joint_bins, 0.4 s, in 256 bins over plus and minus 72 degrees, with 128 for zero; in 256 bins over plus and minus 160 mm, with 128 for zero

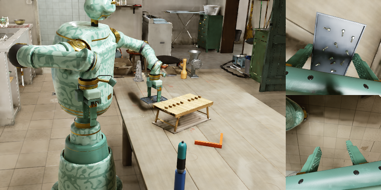R joints 68 109 -58 102 -117 111 -85, 298 -592 1048, 0 0 -100, 70 -71 0, 60. L joints 62 62 -81 128 94 -99 -38, 351 257 839, 0 0 -100, 71 -70 0, 96. Torso joints 314. Base. Camera 726 -1531 1507, -23 91 -34, 97 25 2

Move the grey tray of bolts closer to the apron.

128 128 128 128 128 128 128 138 128 128 128 128 128 128 128 185 128 164 63 152
